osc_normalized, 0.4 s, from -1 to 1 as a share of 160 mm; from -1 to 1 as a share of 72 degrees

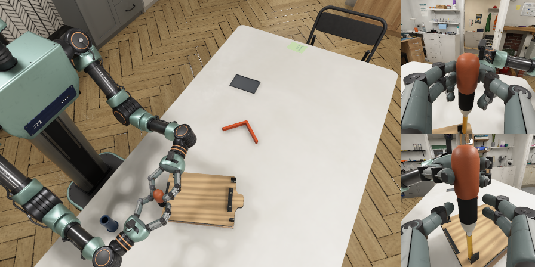R 637 -61 214, 16 99 0, 99 -16 0, 43, tips 0 -30 145, 12 30 147, -12 30 147. L 635 -53 263, 19 -98 -4, -98 -19 0, 27, tips 0 22 145, 12 -23 146, -12 -23 146. Base. Camera 949 -234 1088, -32 46 -83, 86 51 -5

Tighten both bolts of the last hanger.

[-0.005, -0.004, 0.015, 0.000, 0.002, -0.017, 0.32, 0.000, 0.000, 0.000, 0.000, 0.000, 0.000, 0.000, 0.000, 0.000, -0.001, -0.001, 0.011, 0.000, 0.000, -0.016, 0.80, 0.000, 0.000, 0.000, 0.000, 0.000, 0.000, 0.000, 0.000, 0.000, 0.000, 0.000, 0.000]
